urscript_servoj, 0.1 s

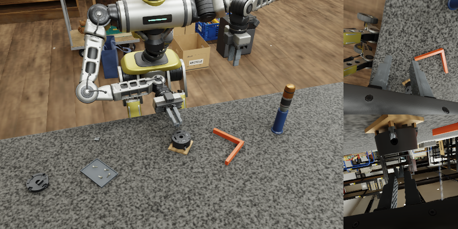R joints 39 22 -94 115 -40 -87 -94, 417 2 94, 97 13 -21, -15 99 -5, 13. L joints 139 65 -121 129 -66 90 153, 315 251 268, 0 1 -100, 100 9 0, 31. Torso joints 379. Base. Camera 1242 -236 842, -74 20 -64, 25 97 1
servoj([0.6883, 0.3800, -1.6473, 2.0092, -0.7033, -1.5226, -1.6333]) # right
rq_move(225) # right
servoj([2.4176, 1.1415, -2.1057, 2.2578, -1.1595, 1.5666, 2.6781]) # left
rq_move(182) # left
set_torso([0.379])
set_base([0.000, 0.000, 0.0000])

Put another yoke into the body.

servoj([0.6836, 0.3784, -1.6509, 1.9967, -0.7096, -1.5167, -1.6246]) # right
rq_move(254) # right
servoj([2.4169, 1.1424, -2.1057, 2.2579, -1.1597, 1.5667, 2.6774]) # left
set_base([0.000, 0.000, -0.0003])
